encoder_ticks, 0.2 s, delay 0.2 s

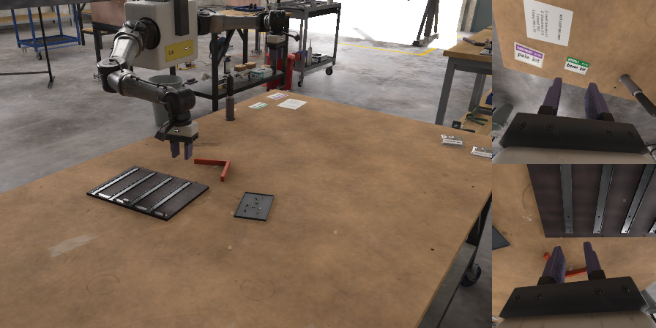R joints 68 62 -67 58 80 -88 72, 552 -614 119, 0 0 -100, -98 -20 0, 32. L joints 82 62 -72 122 92 -101 60, 431 290 250, 1 0 -100, 0 -100 0, 40. Torso joints 280. Base. Camera 1361 -1652 705, -44 79 -43, 87 49 2
2822,2750,1284,2703,2958,1052,2871,32,2981,2753,1226,3436,3098,902,2729,40,280,0,0,2048

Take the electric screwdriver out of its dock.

2841,2756,1290,2714,2954,1026,2874,62,2981,2752,1226,3436,3098,902,2729,40,280,0,0,2048
